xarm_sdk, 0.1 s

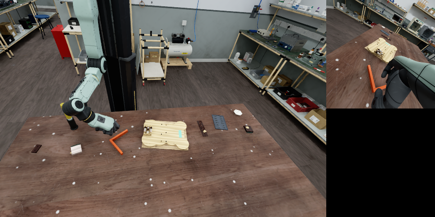R 332 194 860, -8 -11 -99, -40 91 -7, 23, tips 22 27 129, 23 85 130, 8 52 90, -14 48 80. Base. Camera 764 637 1592, -71 -19 -68, -34 94 9
arm.set_servo_cartesian([332.1, 193.8, 860.5, -175.8, -6.9, -156.7])
arm.set_gripper_position(172)
arm.move_thumb(22.1, 26.6, 128.6)
arm.move_index(22.7, 85.4, 130.5)
arm.move_middle(8.1, 52.4, 89.8)
arm.move_ring(-13.7, 48.4, 79.7)
base.move(0.0, 0.0, 0.0)

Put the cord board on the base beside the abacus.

arm.set_servo_cartesian([348.2, 173.3, 861.2, -174.5, -7.0, -165.9])
arm.set_gripper_position(171)
arm.move_thumb(22.2, 26.8, 128.6)
arm.move_index(22.7, 85.3, 130.5)
arm.move_middle(8.1, 52.4, 89.9)
arm.move_ring(-13.7, 48.4, 79.8)
base.move(0.1, 0.0, 0.0)
